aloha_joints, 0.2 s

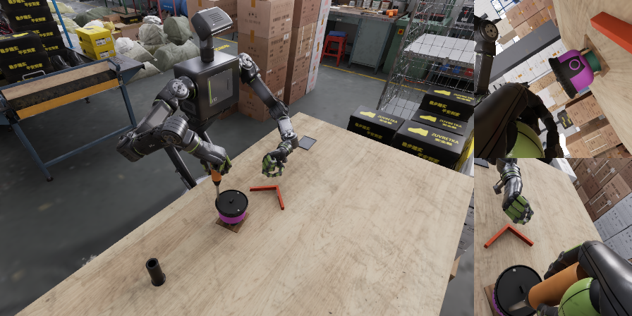R joints 45 67 -14 97 97 -91 -29, 447 -377 274, 1 3 -100, 65 76 3, 28, tips 15 24 124, 23 67 125, 6 67 125, -10 43 56, -21 41 51. L joints 45 12 -55 76 -66 37 23, 539 -148 140, 70 -70 -14, 71 70 -2, 0, tips 18 -39 105, 19 -51 107, 7 -45 64, -10 -42 57, -22 -41 52. Torso joints 385. Base. Camera 950 -818 884, -52 57 -64, 74 67 -1
[0.778, 0.207, -0.961, 1.323, -1.154, 0.649, 0.407, 0.00, 0.018, -0.039, 0.105, 0.019, -0.051, 0.107, 0.007, -0.045, 0.064, -0.010, -0.042, 0.057, -0.022, -0.041, 0.052, 0.790, 1.174, -0.240, 1.688, 1.695, -1.594, -0.498, 0.29, 0.015, 0.024, 0.124, 0.023, 0.067, 0.125, 0.006, 0.067, 0.125, -0.010, 0.043, 0.056, -0.021, 0.041, 0.051, 0.385, 0.000, 0.000, 0.000]

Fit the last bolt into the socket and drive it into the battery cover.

[0.778, 0.207, -0.962, 1.324, -1.154, 0.649, 0.407, 0.00, 0.019, -0.041, 0.104, 0.020, -0.048, 0.105, 0.007, -0.045, 0.064, -0.010, -0.042, 0.057, -0.021, -0.041, 0.052, 0.793, 1.173, -0.242, 1.691, 1.694, -1.595, -0.493, 0.14, 0.016, 0.045, 0.118, 0.022, 0.055, 0.122, 0.006, 0.058, 0.122, -0.010, 0.043, 0.056, -0.021, 0.041, 0.052, 0.385, 0.000, 0.000, 0.000]
